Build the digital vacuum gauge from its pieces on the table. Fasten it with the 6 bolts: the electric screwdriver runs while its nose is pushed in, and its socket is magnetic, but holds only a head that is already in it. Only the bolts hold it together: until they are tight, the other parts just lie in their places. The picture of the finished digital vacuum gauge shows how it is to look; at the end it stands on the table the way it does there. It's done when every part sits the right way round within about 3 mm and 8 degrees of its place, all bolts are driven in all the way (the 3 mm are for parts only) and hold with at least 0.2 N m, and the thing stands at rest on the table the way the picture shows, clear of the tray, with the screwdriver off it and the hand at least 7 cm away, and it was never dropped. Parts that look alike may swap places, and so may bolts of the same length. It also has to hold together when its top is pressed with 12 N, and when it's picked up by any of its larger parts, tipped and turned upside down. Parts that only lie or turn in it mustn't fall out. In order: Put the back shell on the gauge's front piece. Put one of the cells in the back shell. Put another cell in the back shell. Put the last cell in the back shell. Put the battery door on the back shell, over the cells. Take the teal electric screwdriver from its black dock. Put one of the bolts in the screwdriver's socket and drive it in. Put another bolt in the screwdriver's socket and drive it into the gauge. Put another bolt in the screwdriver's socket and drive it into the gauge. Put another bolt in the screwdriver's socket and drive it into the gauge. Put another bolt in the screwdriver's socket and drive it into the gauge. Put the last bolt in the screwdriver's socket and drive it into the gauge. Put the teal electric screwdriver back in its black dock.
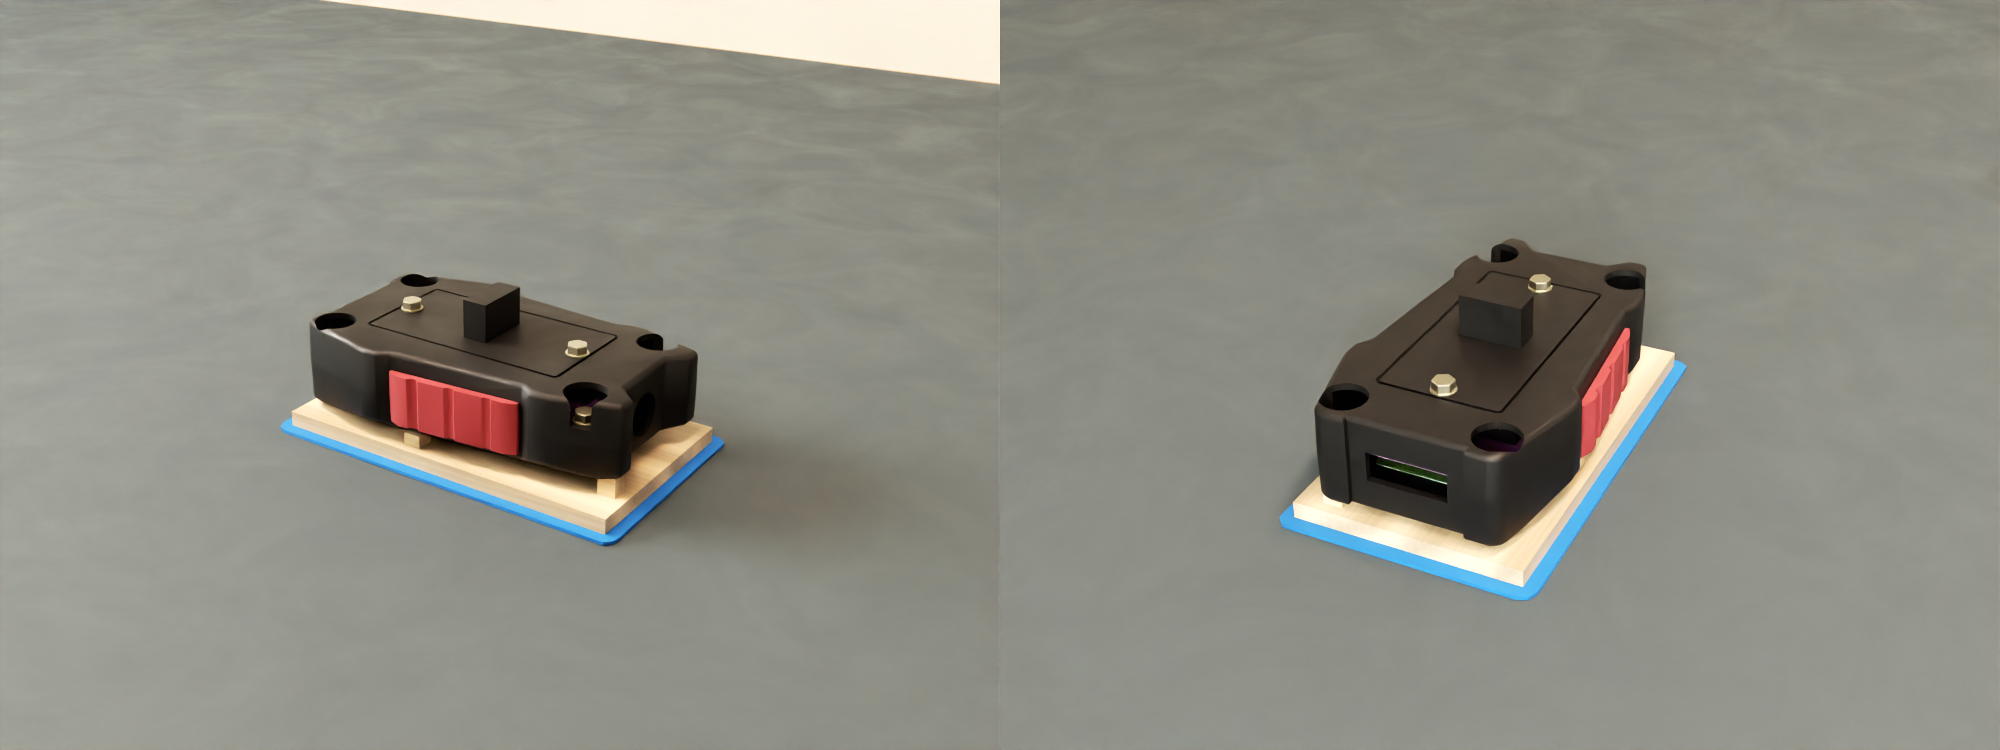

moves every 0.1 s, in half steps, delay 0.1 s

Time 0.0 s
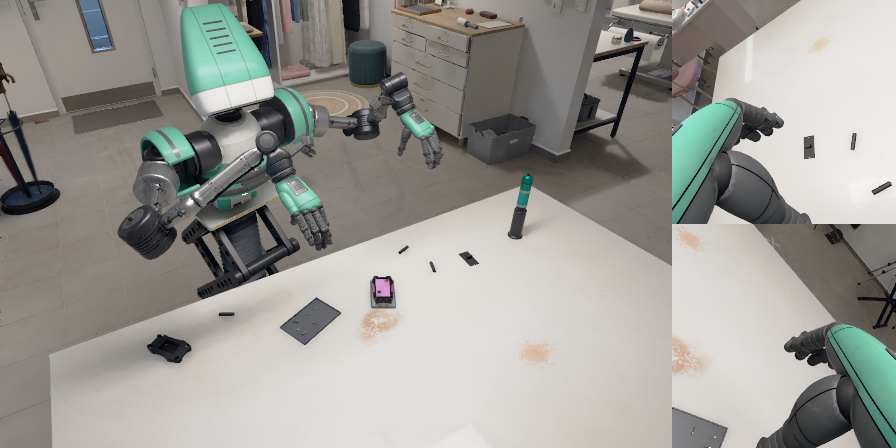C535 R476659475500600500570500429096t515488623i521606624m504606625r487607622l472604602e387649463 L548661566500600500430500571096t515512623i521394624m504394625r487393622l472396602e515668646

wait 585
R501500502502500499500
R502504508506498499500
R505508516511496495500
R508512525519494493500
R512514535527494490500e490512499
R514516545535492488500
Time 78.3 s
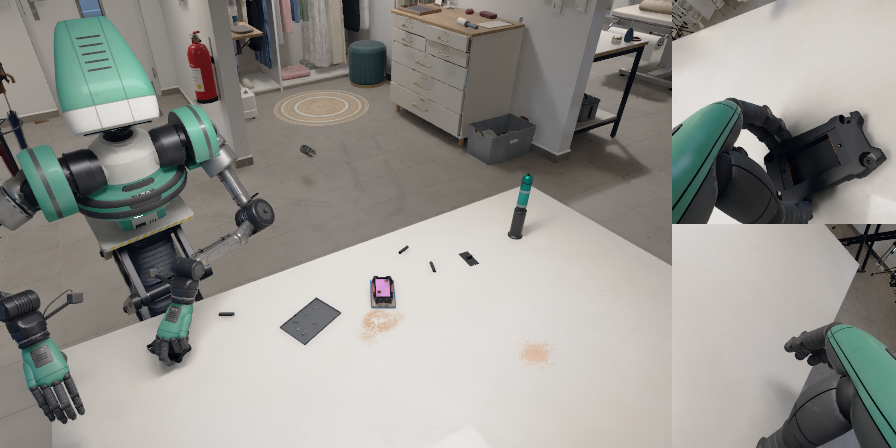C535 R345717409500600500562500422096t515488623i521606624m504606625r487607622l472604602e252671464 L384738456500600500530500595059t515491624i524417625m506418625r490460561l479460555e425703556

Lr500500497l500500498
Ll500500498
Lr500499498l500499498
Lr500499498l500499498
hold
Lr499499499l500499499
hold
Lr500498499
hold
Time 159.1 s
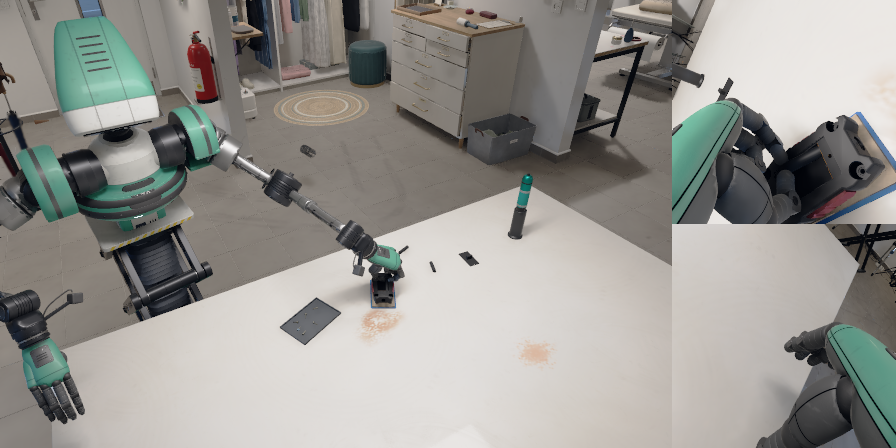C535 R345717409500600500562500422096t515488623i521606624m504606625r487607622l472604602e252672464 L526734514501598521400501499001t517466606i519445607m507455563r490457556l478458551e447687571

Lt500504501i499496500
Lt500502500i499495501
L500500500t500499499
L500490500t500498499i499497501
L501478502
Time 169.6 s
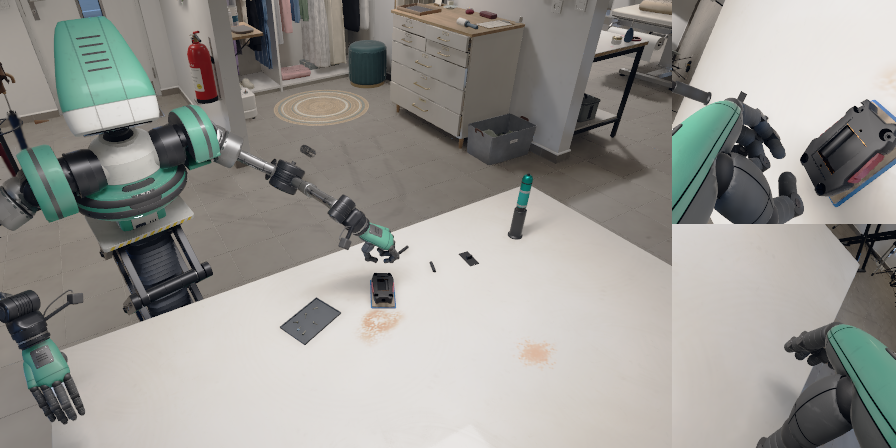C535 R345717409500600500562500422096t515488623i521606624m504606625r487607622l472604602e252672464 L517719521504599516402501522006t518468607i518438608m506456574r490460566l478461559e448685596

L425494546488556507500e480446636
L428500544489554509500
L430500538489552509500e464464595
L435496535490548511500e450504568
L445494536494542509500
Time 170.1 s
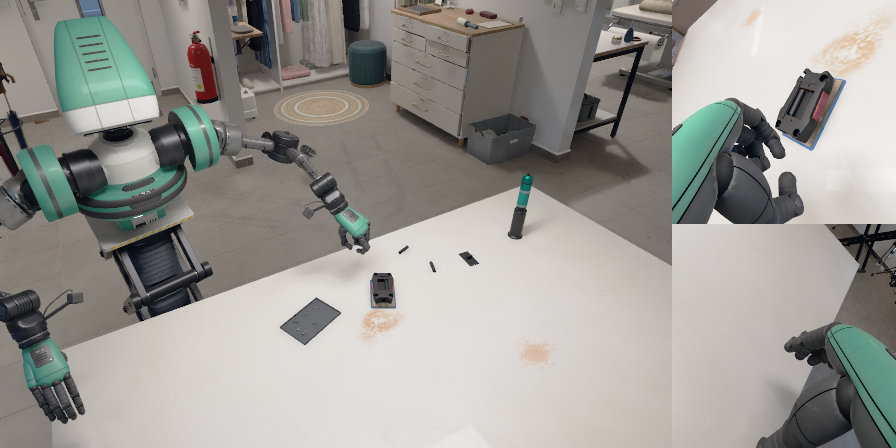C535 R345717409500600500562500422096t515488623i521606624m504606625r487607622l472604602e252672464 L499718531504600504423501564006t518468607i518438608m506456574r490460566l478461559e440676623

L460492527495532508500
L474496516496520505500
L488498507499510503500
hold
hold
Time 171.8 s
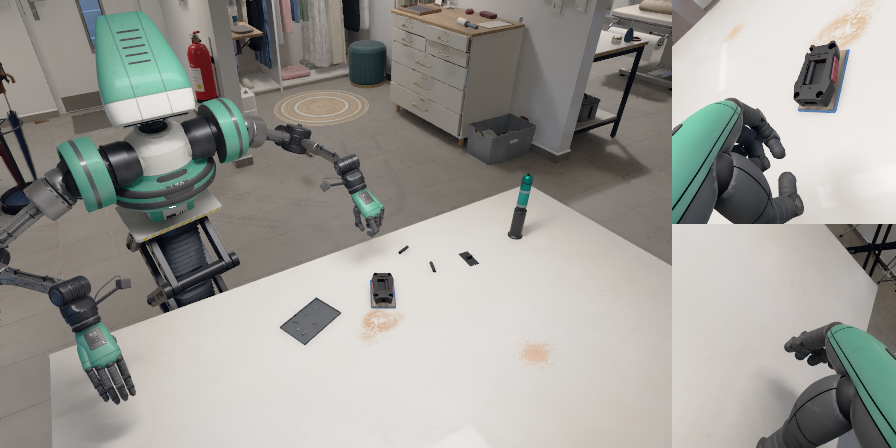C535 R374717423500600500564500423096t515488623i521606624m504606625r487607622l472604602e284671478 L517717554500600500436500577006t518468607i518438608m506456574r490460566l478461559e461678646

B512569508
B513570508
B512567508
B512564508
B511558507
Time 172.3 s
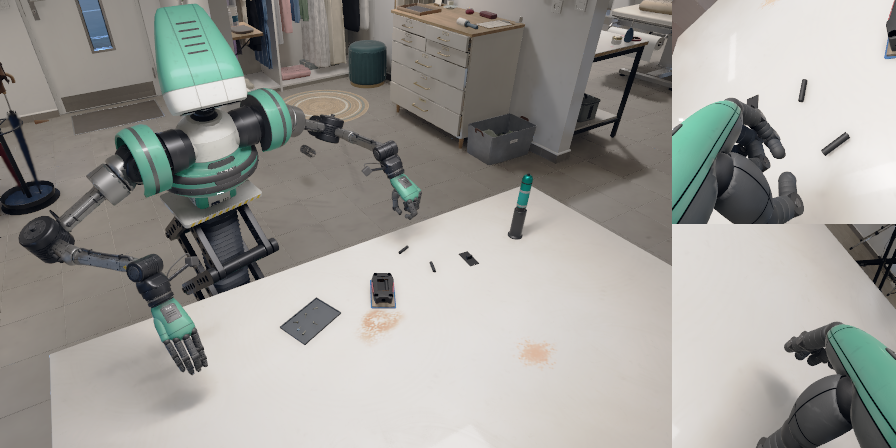C535 R410717442499600500566500425096t515488623i521606624m504606625r487607622l472604602e317672493 L549718576500600500434500575006t518468607i518438608m506456574r490460566l478461559e490678667

B509552506
B507543505
B506534504
B505524503
B503514502
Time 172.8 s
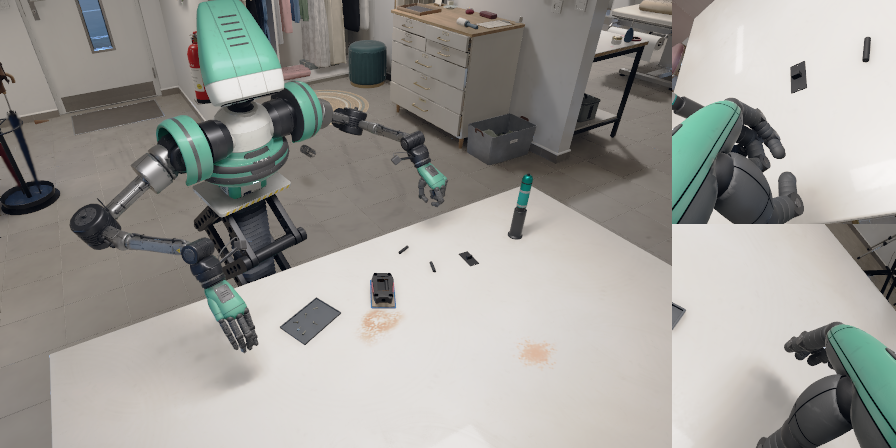C535 R433717454499600500568500426096t515488623i521606624m504606625r487607622l472604602e337672503 L569718592500600500432500574006t518468607i518438608m506456574r490460566l478461559e506678679

B502507501
L496496498 B502509501
B505519503
B508530505
B511540506
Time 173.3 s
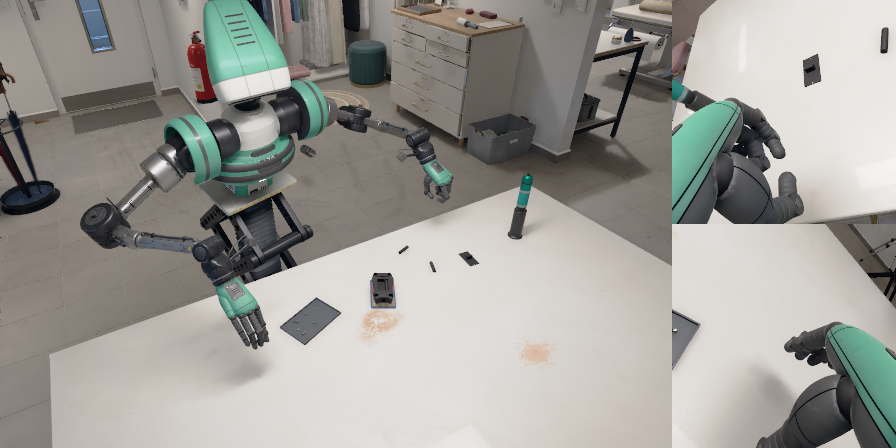C535 R439717457500600500568500427096t515488623i521606624m504606625r487607622l472604602e345671506 L574716596501600501432500573006t518468607i518438608m506456574r490460566l478461559e513678684

B513548508
B515556509
B516561510
B517566510
B517568511
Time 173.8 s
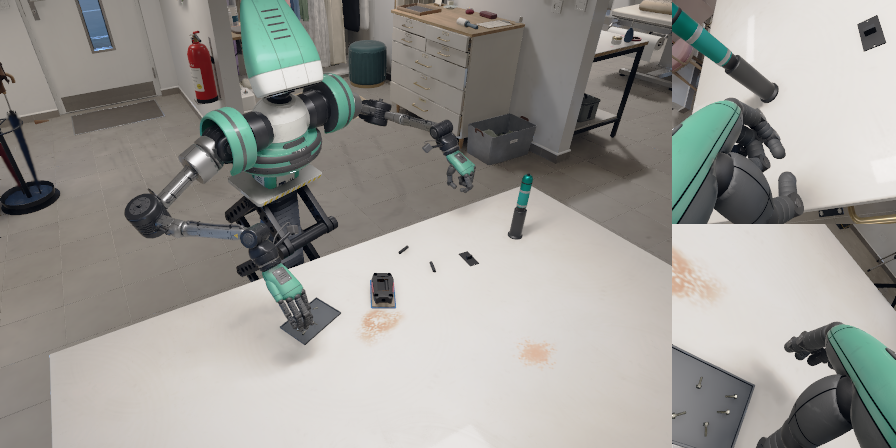C535 R469717472500600500570500429096t515488623i521606624m504606625r487607622l472604602e375671518 L600717614500600500430500571006t518468607i518438608m506456574r490460566l478461559e537678702

B518569511
B518568511
B517565510
B515560510
B514554509
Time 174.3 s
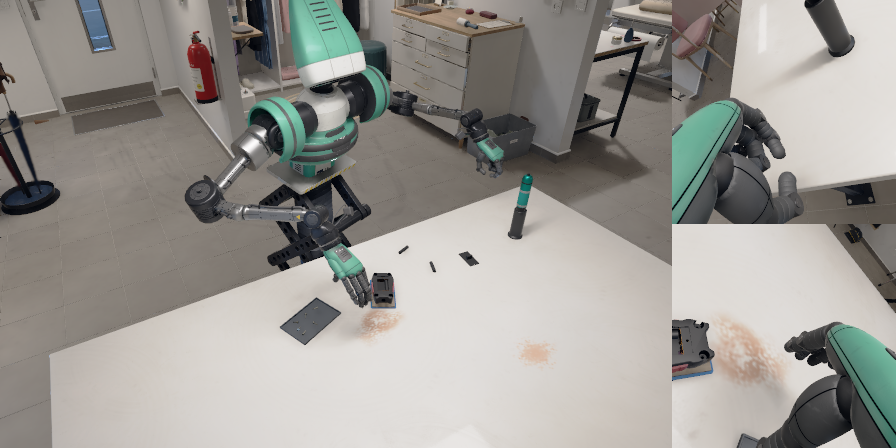C535 R506717491499600500573500432096t515488623i521606624m504606625r487607622l472604602e409672534 L632718639500600500427500568006t518468607i518438608m506456574r490460566l478461559e564678723

B512547508
B510537506
B507527504
B505516502
hold
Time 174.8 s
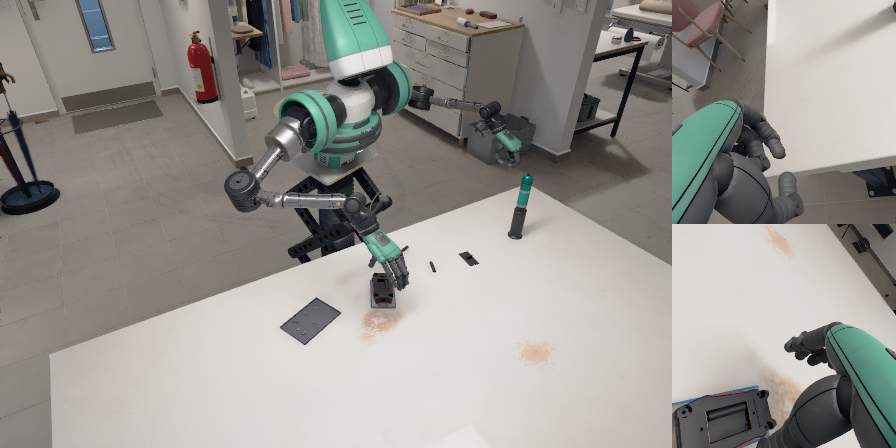C535 R527717503499600500575500433096t515488623i521606624m504606625r487607622l472604602e426672542 L649718654500600500426500567006t518468607i518438608m506456574r490460566l478461559e578678734

hold
hold
hold
hold
hold
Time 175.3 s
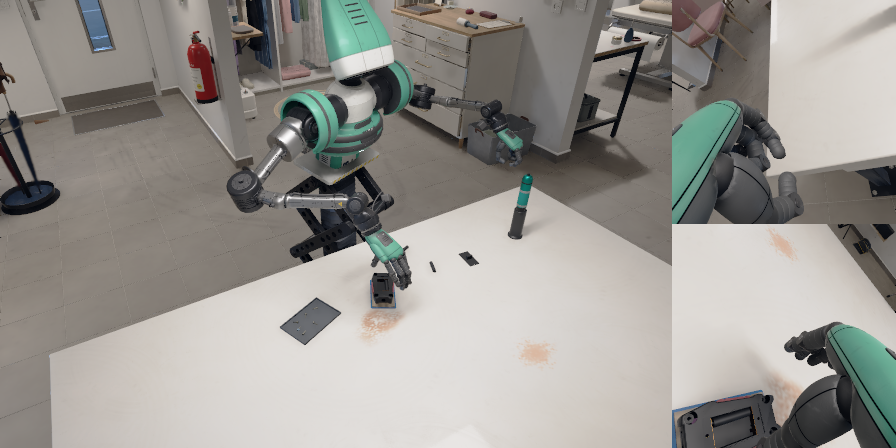C535 R527717503500600500575500433096t515488623i521606624m504606625r487607622l472604602e426672542 L649717654500600500425500567006t518468607i518438608m506456574r490460566l478461559e578678734

hold
hold
hold
hold
hold
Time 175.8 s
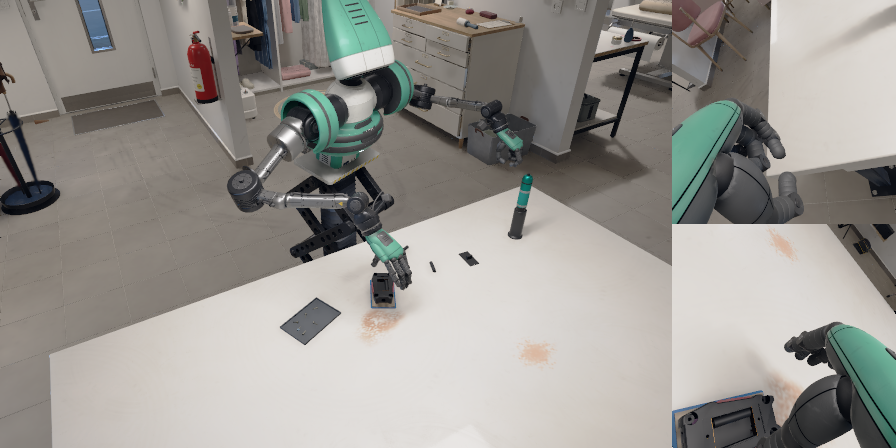C535 R527717503500600500575500433096t515488623i521606624m504606625r487607622l472604602e426672542 L649717654500600500425500567006t518468607i518438608m506456574r490460566l478461559e578678734

hold
Ri499500500m500496500
Ri498500500m500476497r500484501l500495503
Ri496500500m501450480r500456492l502471507
Ri495500500m502446456r502439465l507442491
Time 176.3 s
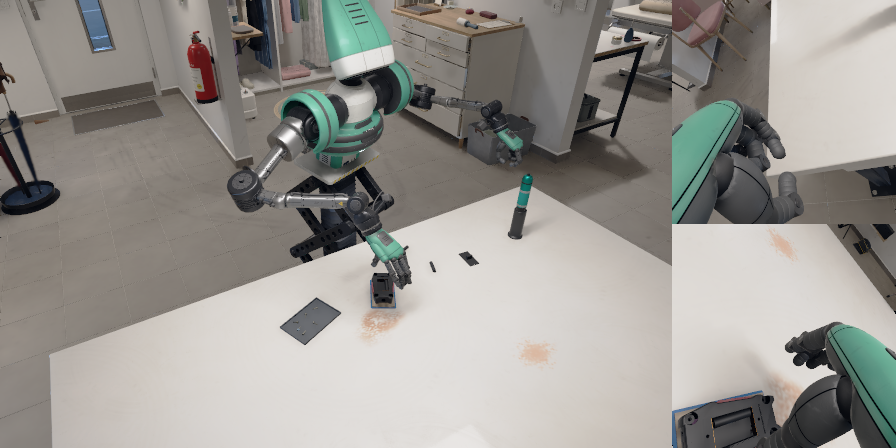C535 R527717503500600500575500433088t515488623i519606624m504577620r487585622l472594607e426671542 L649717654500600500425500567006t518468607i518438608m506456574r490460566l478461559e578678734

Rm502468457r503454448l507443462
Rm501489475r502481457l503469453
hold
Rm500499495l500501491
Rm500500496r500500498l501500498
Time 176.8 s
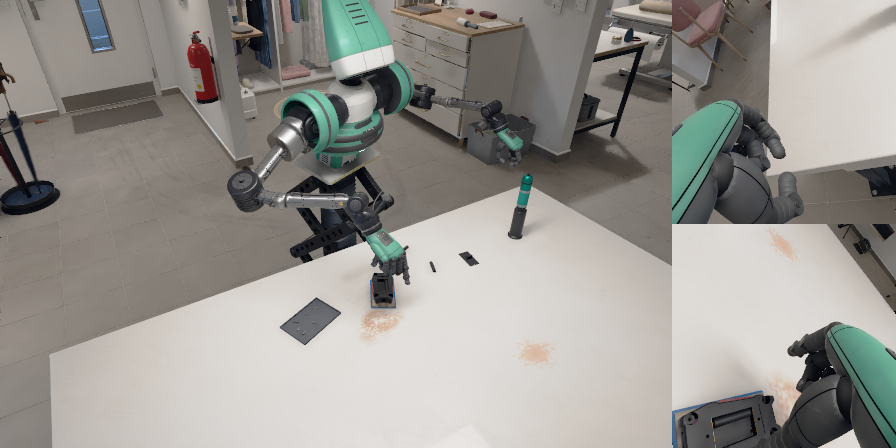C535 R527717503500600500575500433071t515488623i515604624m506544577r490540567l478538562e426671542 L649717654500600500425500567006t518468607i518438608m506456574r490460566l478461559e578678734

Rl501500498
hold
hold
Rl500501499
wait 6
Rt500501500i500499500
R509504506500494500500t500506501i500493501
R524512516500484500500t500511501i500489500
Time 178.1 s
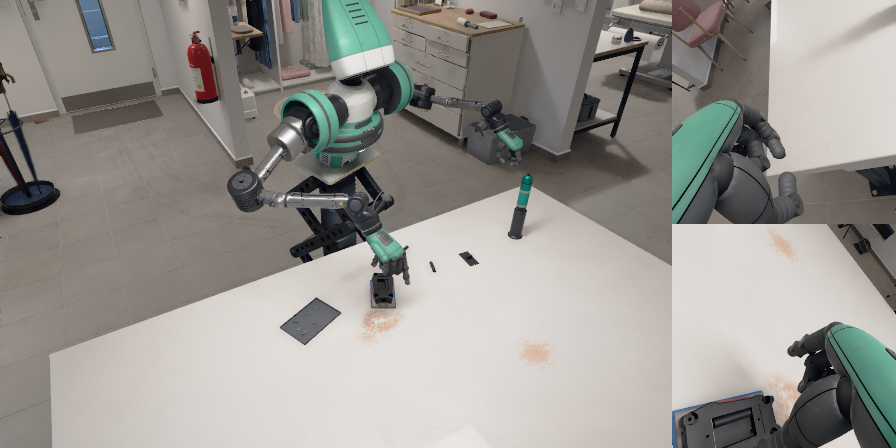C535 R527717503500600500575500434068t515489623i515601625m506544574r490540566l479539559e427672542 L649717654500600500425500567006t518468607i518438608m506456574r490460566l478461559e578678734

R543518528500472500500t500514500i500492499
R559520539500462500500t500513495i500495497
R571516550500454500500t500512489i500493490
R577510556500450500500t501512484i501489483
R578508558501450497500t501510487i501490485
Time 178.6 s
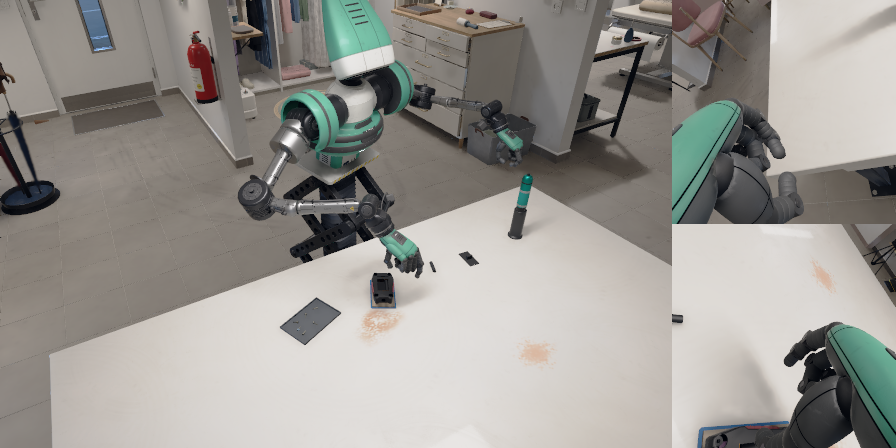C535 R541721513499600500592501460039t516510616i515584619m506544574r490540566l479539559e438682541 L649717654500600500425500567006t518468607i518438608m506456574r490460566l478461559e578678734

R575510557501450497500t501512493i501490492
R568524550500456500500t501510497i501490498
R559542543500462500500t501509500
R551556537502468499500t500503499i501496499m500500499r500501499l500500499
R540556531501474497500t500508497i501491496m500500497r500500497l500500497
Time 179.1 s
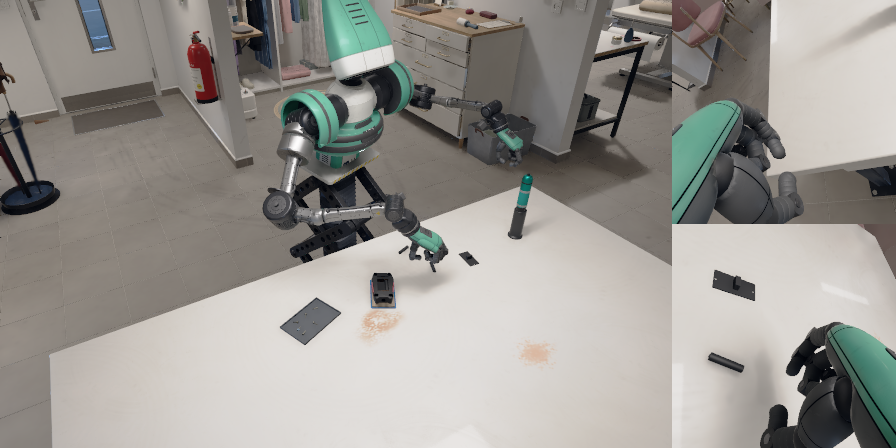C535 R558728526499600500600501498015t517526607i517569607m506544574r490540566l479539559e454690541 L649717654500600500425500567006t518468607i518438608m506456574r490460566l478461559e578678734

R528546523499482498500t501515494i503485493m500500497r500500497
R518532515499490498500t502516494i503486494m500500497r500500497l501501497
R509518506t502511496i502490497m500500497r500500497l501501498
R504506502500498500500t499489505i498510506m500500502r500500502l500499503
Rm500500505r500500502l500498503
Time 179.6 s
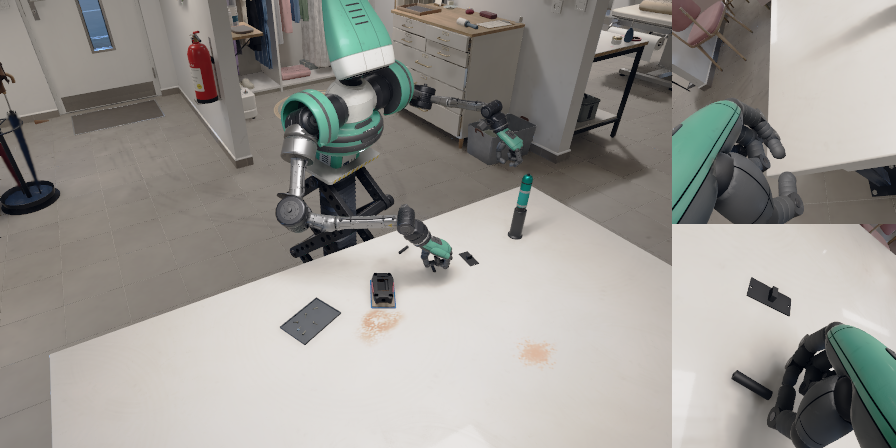C535 R564737530500600500599500510000t519541601i520554602m506544569r490540562l479540556e458693543 L649717654500600500425500567006t518468607i518438608m506456574r490460566l478461559e578678734

Rr500500502
Rm500500502r500500502l500500501
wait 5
Ri499500500
hold
hold
hold
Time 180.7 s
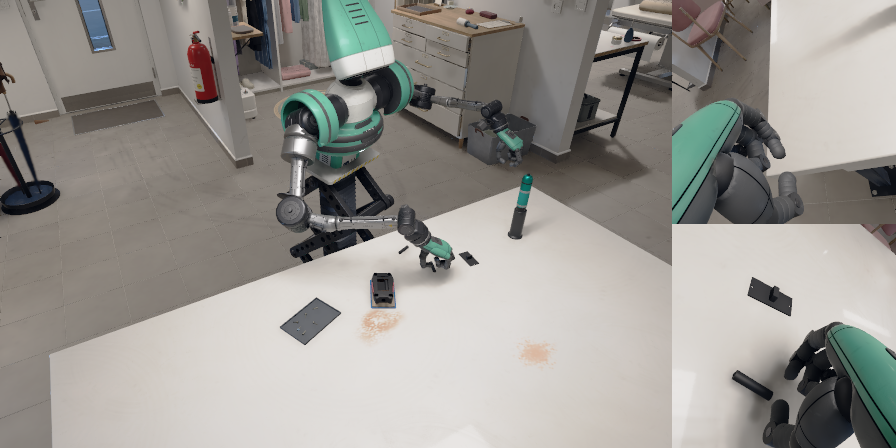C535 R564737530499600500599501511011t517528606i518565607m506544574r490540566l478539559e459693543 L649717654500600500425500567006t518468607i518438608m506456574r490460566l478461559e578678734

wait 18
R498502501
R498510504
R498518508
R500522507
R500520504
R501518502
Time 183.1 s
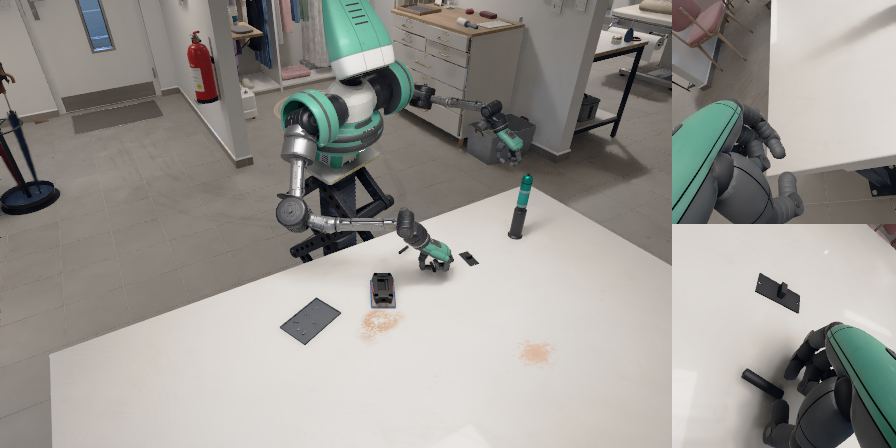C535 R564742532499600500599501511011t517528606i518565607m506544574r490540566l478539559e458695544 L649717654500600500425500567006t518468607i518438608m506456574r490460566l478461559e578678734

R500516500
hold
hold
hold
Rt500505500i500496501
hold
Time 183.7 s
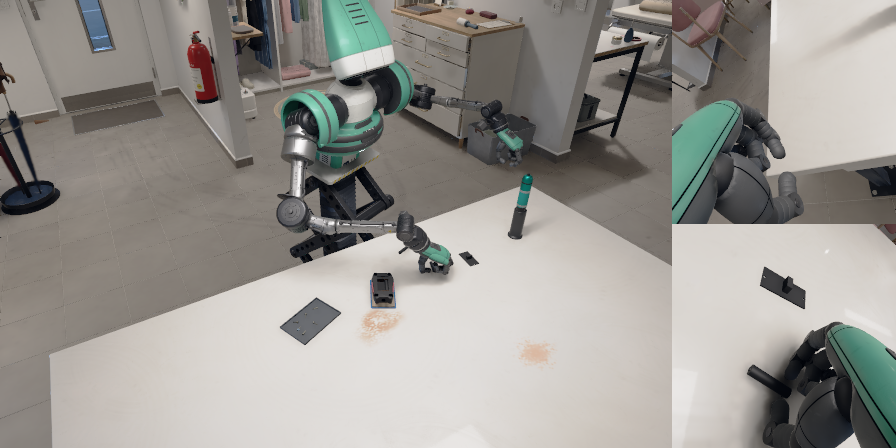C535 R564744532499600500599501511010t517529606i518565608m506544574r490540566l478539559e458695544 L649717654500600500425500567006t518468607i518438608m506456574r490460566l478461559e578678734

Ri500495500
R498502501t500502500i501495500
Ri501495500
Rt500502500i501495500
Rt500502500i500495500
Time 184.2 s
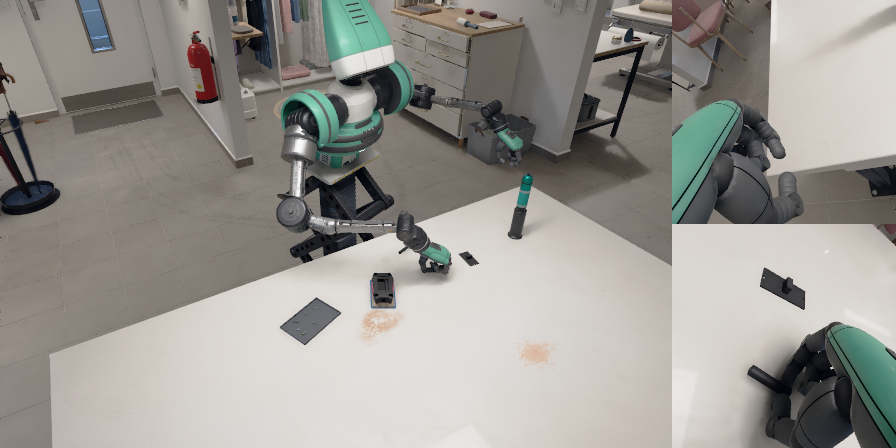C535 R564743532500600500599500511001t517534607i519558608m506543574r490540566l478539559e458695544 L649717654500600500425500567006t518468607i518438608m506456574r490460566l478461559e578678734

Rt500503500i500495500
Rt500500499i500498499
Rt501502497i501497497m500500498r500501498l501501499
Rt501505496i501495496m500500497r500500497l501501497
Rm500500497r500500497
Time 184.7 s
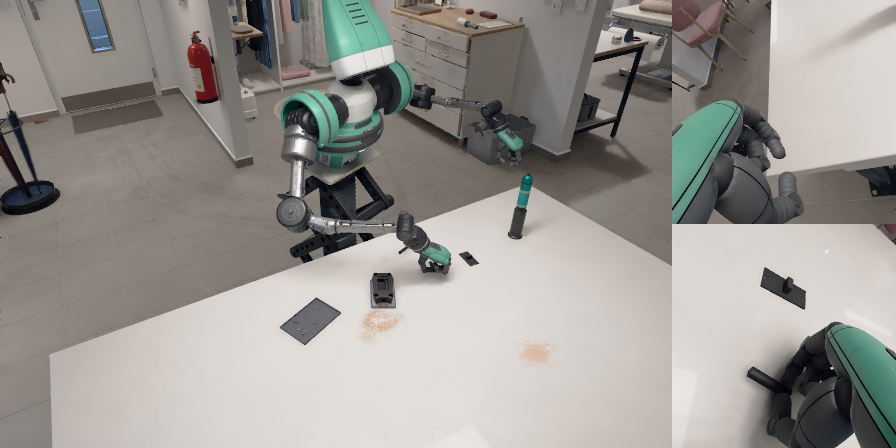C535 R564744532499600500599501511000t518535605i519556607m506544572r490540564l479540558e458695544 L649717654500600500425500567006t518468607i518438608m506456574r490460566l478461559e578678734

Rt501506498i501495498m500500497r500500497l501500498
Rm500500497r500500497l500500498
Rm500500497r500500497l500500498
Rt500505498i501494498m500500497r500500497l500500498
Rm500500497r500501497l500501498
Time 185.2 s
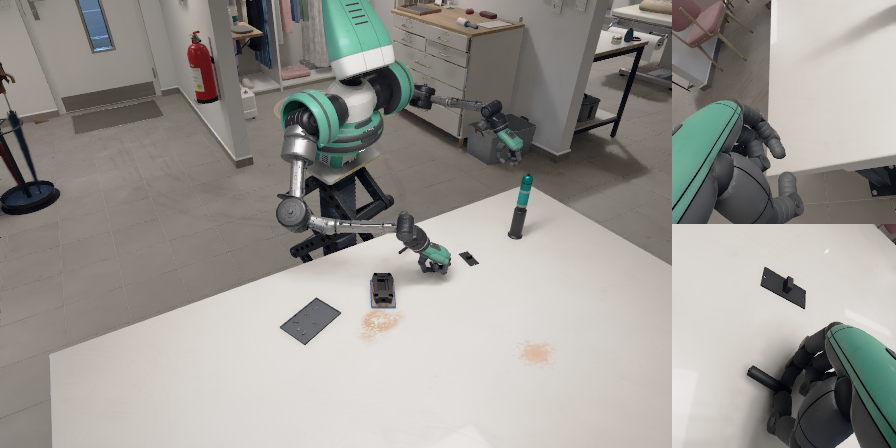C535 R564744532499600500599501511000t518536605i519556607m506544568r490540560l479540554e458695544 L649717654500600500425500567006t518468607i518438608m506456574r490460566l478461559e578678734

Rm500500497l500501498
Rm500500497r500501498l500501498
hold
Rm500501498r499501499l500501499
Rl500501499
Rm500501499r500501499
Rr500502499
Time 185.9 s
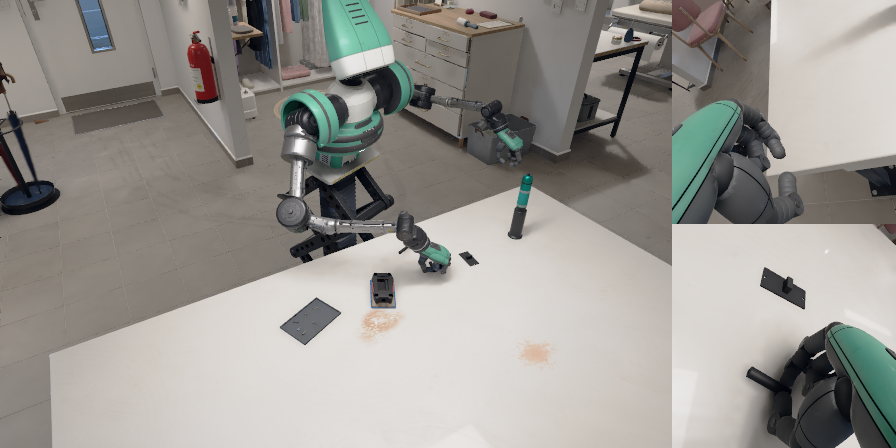C535 R564744532499600500599501511000t517536606i519555608m506545563r490543556l478542551e458695544 L649717654500600500425500567006t518468607i518438608m506456574r490460566l478461559e578678734

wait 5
Ri501494497
hold
hold
Rt501505498
hold
R500500500
R500488500
R499468498
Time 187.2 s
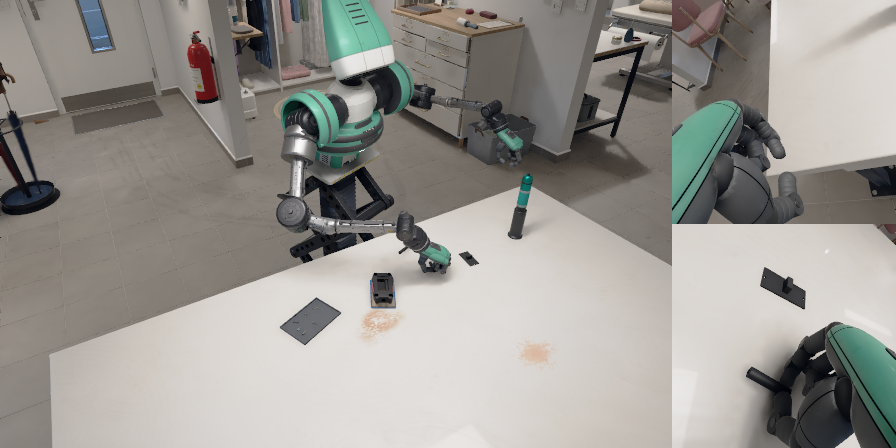C535 R564743532499600500599501511000t518536606i519555608m506545563r490543556l478542551e458695544 L649717654500600500425500567006t518468607i518438608m506456574r490460566l478461559e578678734

R494446494499502498500
R485434491497502499500
R471424483496502500500
R457416475493504500500
R439430465490506499500
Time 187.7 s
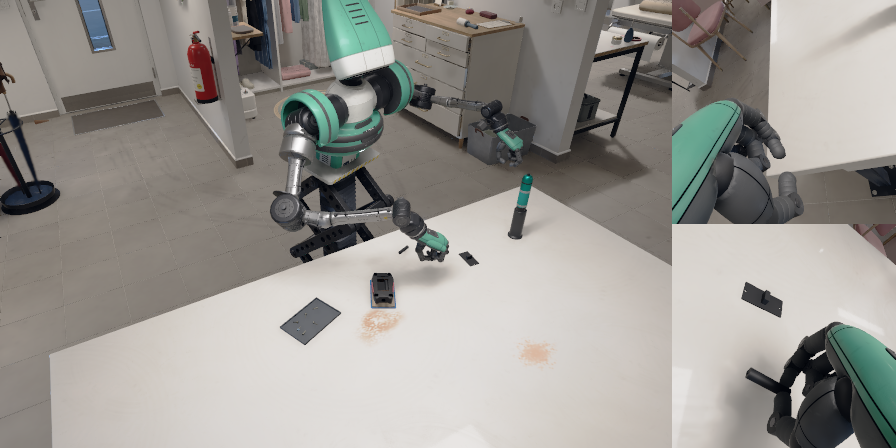C535 R558726528500600497600500508000t518536606i519555608m506545563r490543556l478542551e452689540 L649717654500600500425500567006t518468607i518438608m506456574r490460566l478461559e578678734

R425456454488506500500
R413480446488506500500
R406494443488508500500
R404504444488508500500
R406512447487508501500
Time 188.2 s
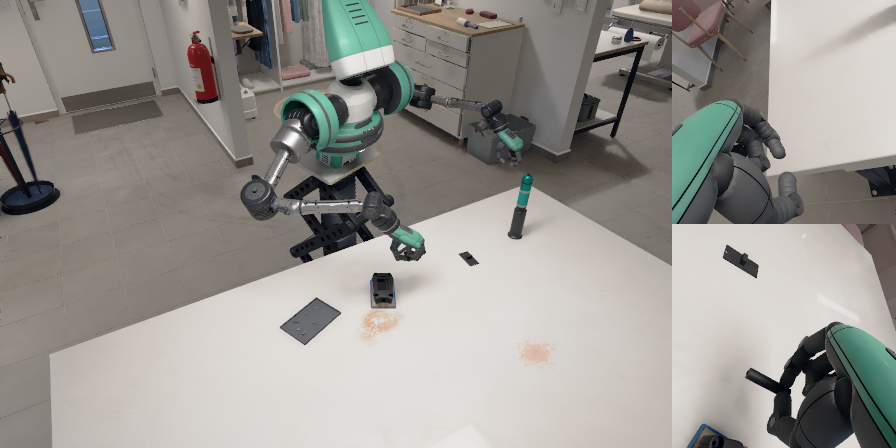C535 R539720516500599487600500503000t518536606i519555608m506545563r490543556l478542551e435677539 L649717654500600500425500567006t518468607i518438608m506456574r490460566l478461559e578678734

R418524454487506501500
R434534465489506502500
R454536474494504501500
R470530481496502500500
R482518490
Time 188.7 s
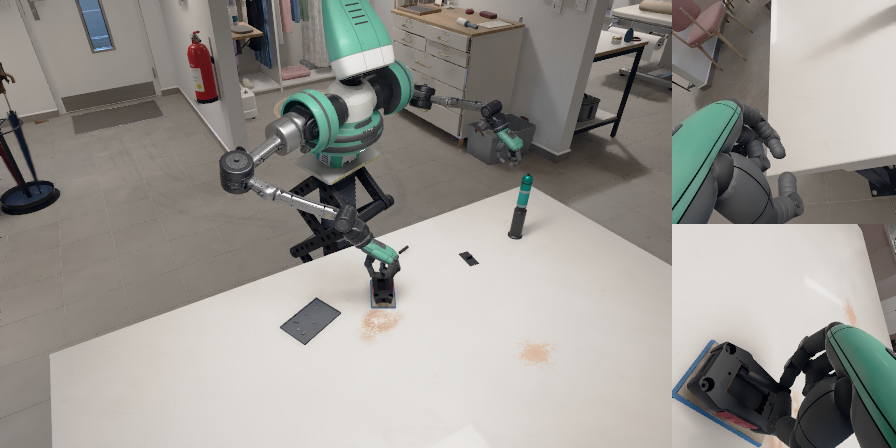C535 R522727506499598478600500498000t518536606i519555608m506545563r490543556l478542551e422655540 L649717654500600500425500567006t518468607i518438608m506456574r490460566l478461559e578678734

R491506496498502501500
R497500499
hold
hold
hold
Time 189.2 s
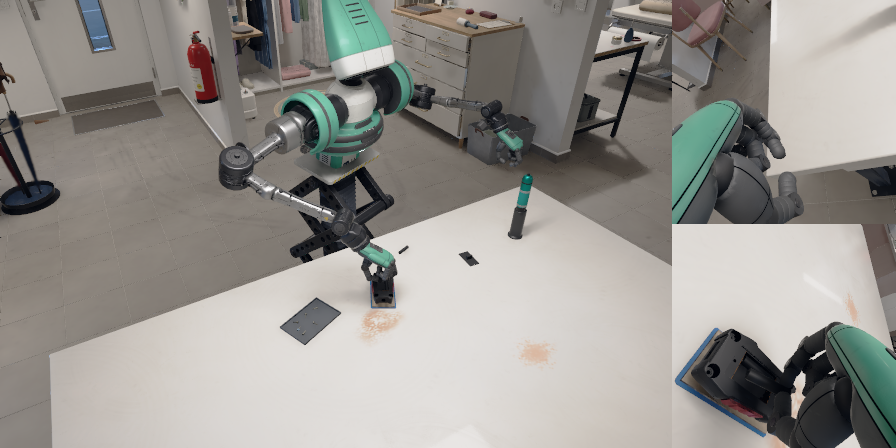C535 R520729505498597477600501497000t518536606i519555608m506545563r490543556l478542551e422652540 L649717654500600500425500567006t518468607i518438608m506456574r490460566l478461559e578678734

Ri501494496
hold
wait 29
Rt501504499
hold
hold
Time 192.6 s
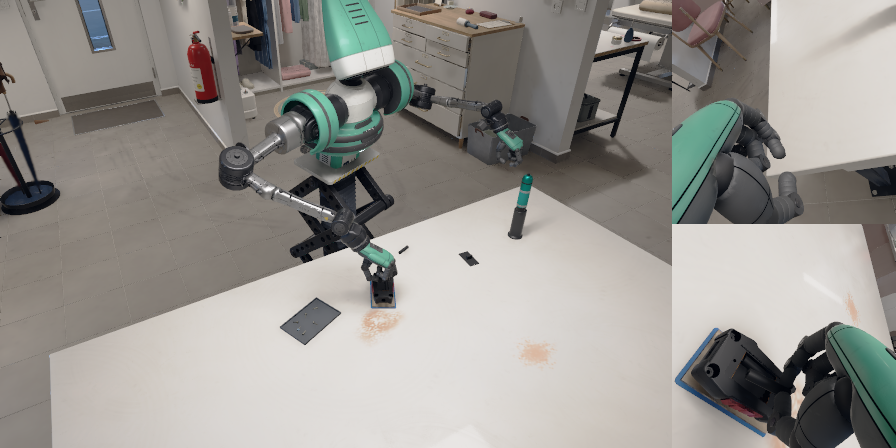C535 R520729505498597477600501497000t518535606i520555608m506545563r490543556l478542551e422652540 L649717654500600500425500567006t518468607i518438608m506456574r490460566l478461559e578678734

Rt501505498
R502504499
R503512498501504497500
R503520498500508496500
R502520499
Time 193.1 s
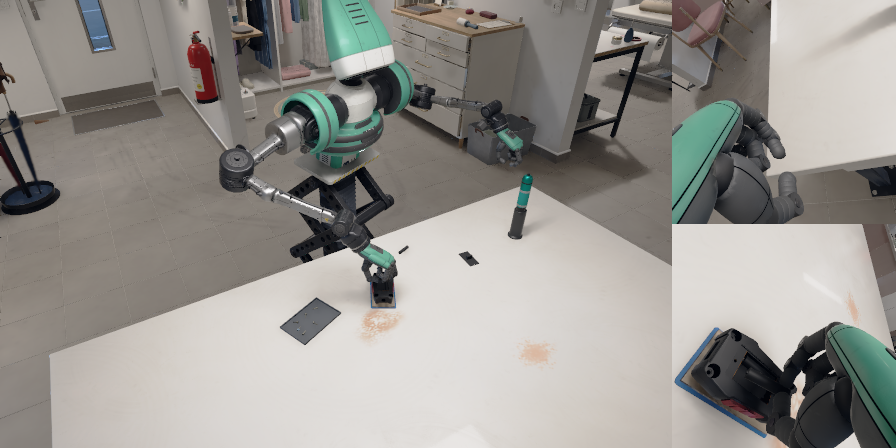C535 R520730504499597477600500495000t518535606i520555608m506545563r490543556l478542551e422655540 L649717654500600500425500567006t518468607i518438608m506456574r490460566l478461559e578678734

R501516502
R499510503
R497508502
R497508502
R497506502
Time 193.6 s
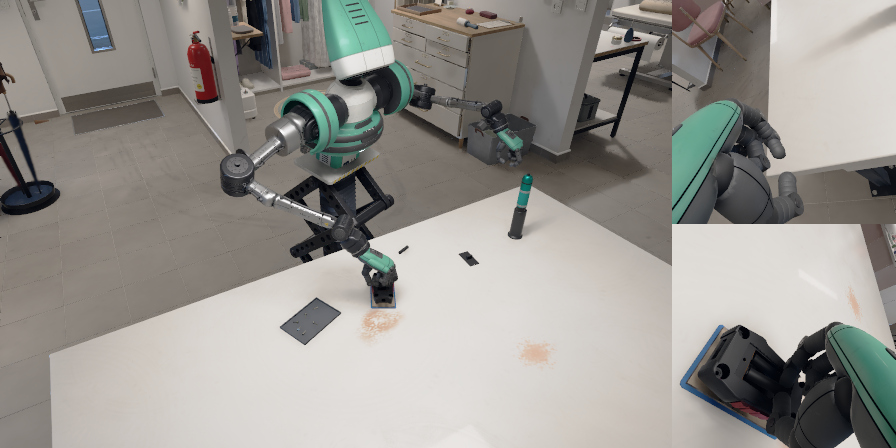C535 R520734505500597477600499493000t518535606i520555608m506545563r490543556l478542551e421658541 L649717654500600500425500567006t518468607i518438608m506456574r490460566l478461559e578678734

hold
R498500501
hold
hold
hold
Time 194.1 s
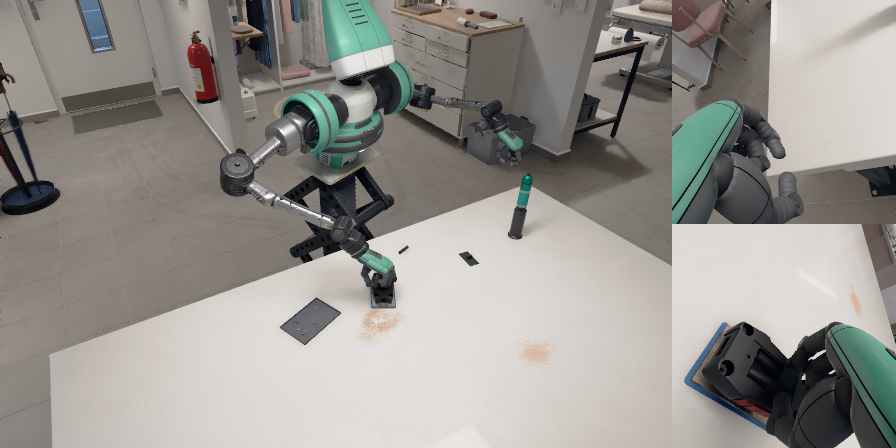C535 R520734505499597477600499493000t518535606i520555608m506545563r490543556l478542551e421658541 L649717654500600500425500567006t518468607i518438608m506456574r490460566l478461559e578678734

Rt500504499i500496498
Rt500501499i500499499
Rt500499500i500501500
Rt500498500i500501500
Rt500498501i500502500
Rt500497501i500503500
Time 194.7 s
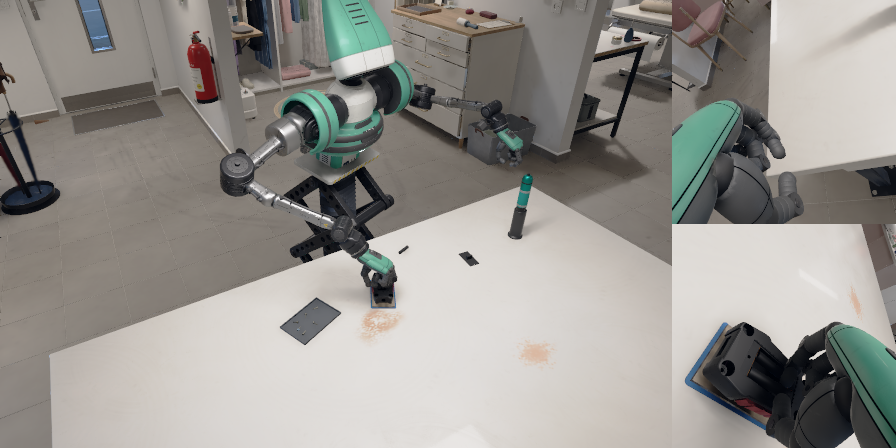C535 R520734505499597477600499493002t518533607i519556608m506545563r490543556l478542551e421658541 L649717654500600500425500567006t518468607i518438608m506456574r490460566l478461559e578678734

Rt500497500
Rt500497500
R500498500
R499486498t500501500i499502500m500499505r500499502l500499501
R498472497t500502500m500498507r500498506l501498505
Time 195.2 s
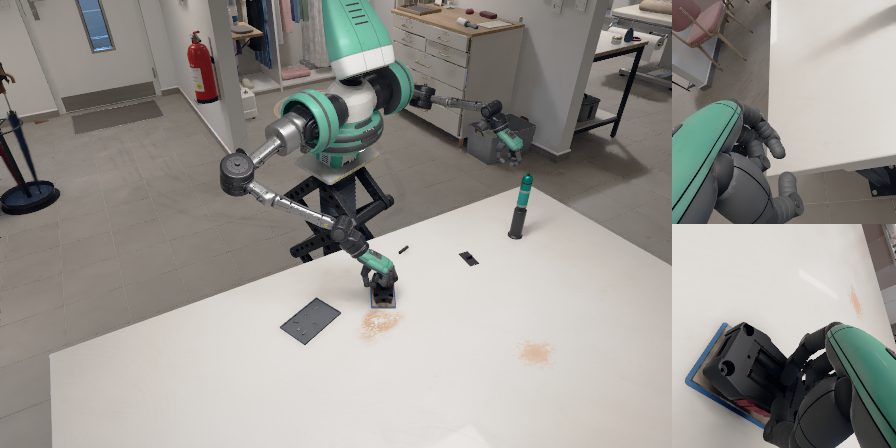C535 R520734505499597477600499493007t518530607i519560608m506545564r490543556l478542551e421656541 L649717654500600500425500567006t518468607i518438608m506456574r490460566l478461559e578678734

R500458496i499502500m500498507r500499504l500499504
R500452493m500500506r500497504l501498504
R502458492m500501504r500498504l501498503
R499470491m500500502l501499503
R500486496m500500502
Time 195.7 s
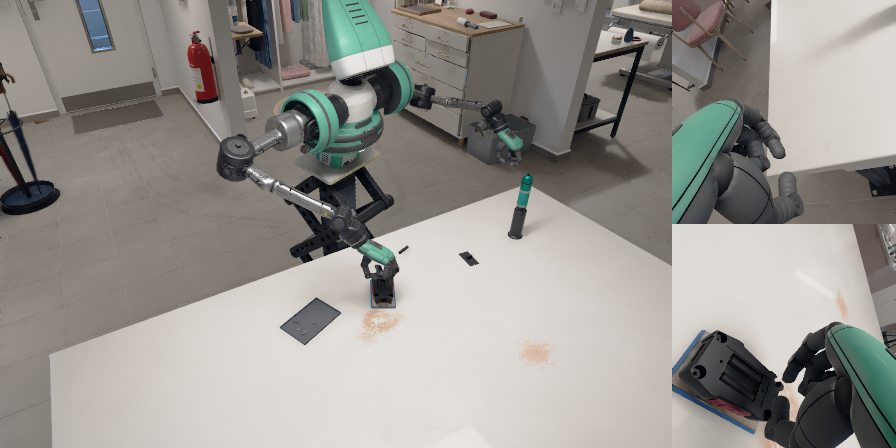C535 R520724503499597477600499493006t518532607i518562608m506543573r490540564l479538558e423643539 L649717654500600500425500567006t518468607i518438608m506456574r490460566l478461559e578678734

Rr500500502l500500501
R500500500l500500501
Rl500500501
Rr500501501
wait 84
Rt500499500i500501500
R513496499503508501500t499496500i499504500
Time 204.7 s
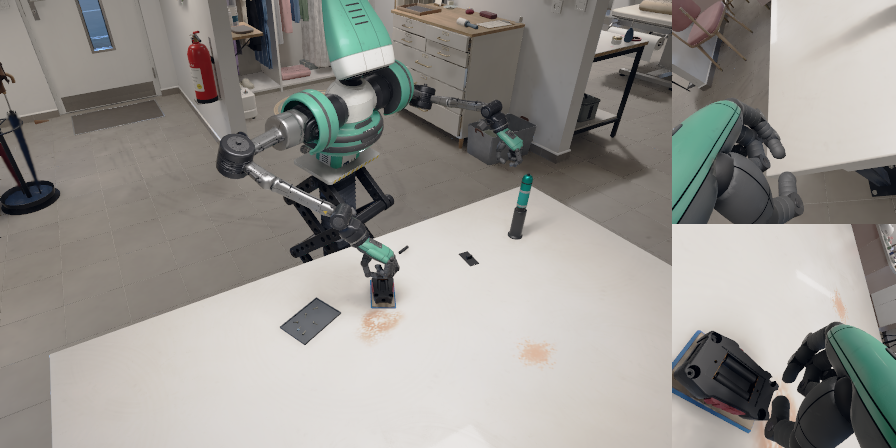C535 R520723503499597477600499493005t518532607i518562608m506543574r490540566l479539559e423642539 L649717654500600500425500567006t518468607i518438608m506456574r490460566l478461559e578678734

R528494497506520499500e492628514
R546488495512536497500t500498500
R564480498515548498500
R580480512515550498500
R588488528514544496500
